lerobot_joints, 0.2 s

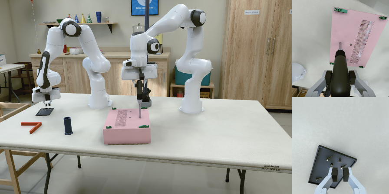R joints -29 19 -31 154 45 14 34, 191 -723 43, 0 0 -100, -68 74 0, 11. L joints 28 -2 7 127 0 55 56, 485 56 295, 0 0 -100, 34 -94 0, 32. Camera 1748 316 617, -94 -17 -29, -17 99 -1
{"right_j1.pos": -29.4, "right_j2.pos": 19.1, "right_j3.pos": -30.9, "right_j4.pos": 153.7, "right_j5.pos": 45.4, "right_j6.pos": 13.9, "right_j7.pos": 34.0, "right_grip.pos": 13, "left_j1.pos": 28.5, "left_j2.pos": -2.0, "left_j3.pos": 7.1, "left_j4.pos": 126.7, "left_j5.pos": 0.2, "left_j6.pos": 55.2, "left_j7.pos": 55.5, "left_grip.pos": 40}

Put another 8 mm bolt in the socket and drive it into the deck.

{"right_j1.pos": -29.4, "right_j2.pos": 19.1, "right_j3.pos": -30.9, "right_j4.pos": 153.7, "right_j5.pos": 45.4, "right_j6.pos": 13.9, "right_j7.pos": 34.0, "right_grip.pos": 14, "left_j1.pos": 28.5, "left_j2.pos": -1.9, "left_j3.pos": 7.1, "left_j4.pos": 126.8, "left_j5.pos": 0.2, "left_j6.pos": 54.9, "left_j7.pos": 55.6, "left_grip.pos": 0}
